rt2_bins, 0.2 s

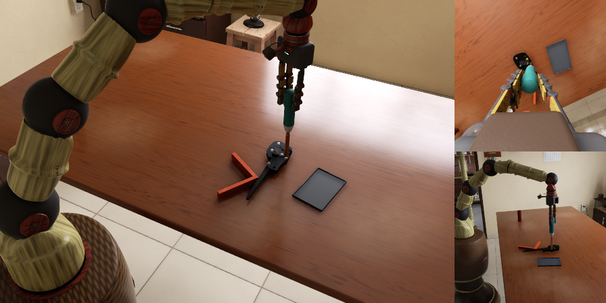R 744 36 232, 2 0 -100, 0 -100 0, 36. Base. Camera 56 -720 901, 41 64 -65, 84 -54 0

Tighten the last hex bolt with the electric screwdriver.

0 127 128 131 128 128 128 215 128 128 128
